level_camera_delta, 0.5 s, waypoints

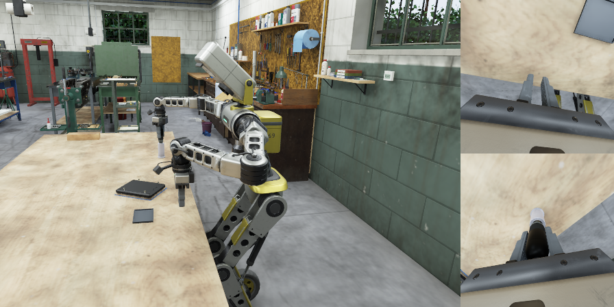R -416 495 2091, 1 100 0, 32 0 95, 33. L -165 524 1172, -1 100 0, -20 0 98, 17. Base. Camera 1395, 1 28 96, 100 -2 0

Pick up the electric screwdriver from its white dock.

R500476500500500500490 L500500500500501500500 B500500500
